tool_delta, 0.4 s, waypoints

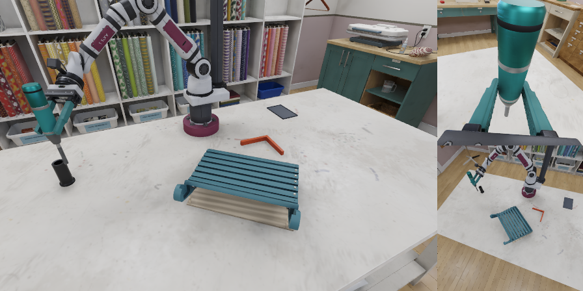R -437 306 524, -3 45 -89, -100 1 4, 38. Camera 564, 0 56 83, 100 0 0

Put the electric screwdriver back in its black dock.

R449584454478499511462
